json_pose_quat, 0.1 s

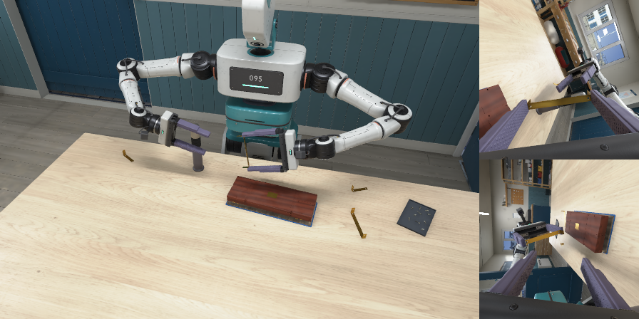R 364 -140 196, 1 96 -26, -9 -26 -96, 83. L 385 29 203, -1 -97 -24, -26 -23 94, 116. Base. Camera 1334 226 938, -76 -18 -62, -24 97 0
{"right": {"position": [0.364, -0.140, 0.196], "rotation": [0.606, -0.794, 0.040, 0.021], "gripper": 0.083}, "left": {"position": [0.385, 0.029, 0.203], "rotation": [0.611, 0.780, -0.109, 0.077], "gripper": 0.116}, "base": [0.000, 0.000, 0.000]}

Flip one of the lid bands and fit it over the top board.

{"right": {"position": [0.353, -0.193, 0.178], "rotation": [0.532, -0.844, 0.065, 0.034], "gripper": 0.075}, "left": {"position": [0.387, 0.029, 0.190], "rotation": [0.534, 0.816, -0.188, 0.114], "gripper": 0.106}}
